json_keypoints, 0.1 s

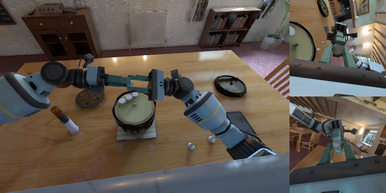R 475 0 329, -1 97 26, 86 -12 49, 31. L 477 16 332, 1 -97 -25, -49 -22 84, 31. Base. Camera 146 -10 629, 65 -8 -75, -12 -99 0
{"right": {"points": [476.3, -115.7, 298.1, 453.6, 3.4, 316.4, 497.3, -2.8, 341.1]}, "left": {"points": [475.4, 132.2, 362.6, 464.3, 10.4, 353.7, 489.3, 21.7, 311.2]}, "base": [0.0, 0.0, 0.000]}

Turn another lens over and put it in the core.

{"right": {"points": [476.3, -115.7, 298.1, 447.1, 4.3, 312.8, 503.8, -3.7, 344.8]}, "left": {"points": [475.3, 132.4, 362.8, 466.6, 11.7, 349.8, 486.8, 20.8, 315.7]}, "base": [0.1, -0.1, 0.000]}
